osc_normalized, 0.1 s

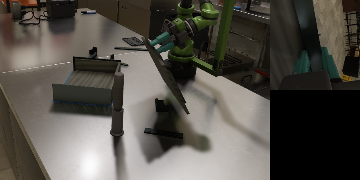R 342 245 252, 81 -29 -51, 47 -18 86, 25. Camera 977 1098 604, -49 -75 -44, -85 52 5

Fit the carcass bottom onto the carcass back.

[0.043, -0.121, 0.026, 0.007, -0.007, -0.033, 1.00]
